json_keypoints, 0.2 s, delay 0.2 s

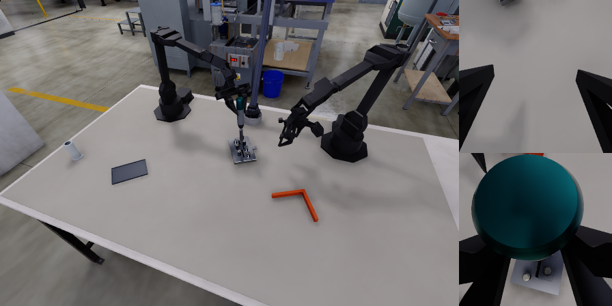R 232 3 209, 47 52 -72, 72 -69 -3, 31. L 238 192 113, 1 -32 -95, -100 0 -1, 66. Camera 967 231 738, -66 -25 -71, -34 94 -2
{"right": {"points": [176.0, -59.6, 295.4, 213.5, 20.0, 210.1, 250.1, -14.8, 208.6]}, "left": {"points": [237.1, 230.3, 227.2, 195.1, 192.2, 113.1, 281.1, 192.5, 113.7]}}

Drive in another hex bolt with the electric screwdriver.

{"right": {"points": [175.9, -60.4, 297.1, 215.3, 17.8, 212.0, 248.3, -13.8, 210.5]}}
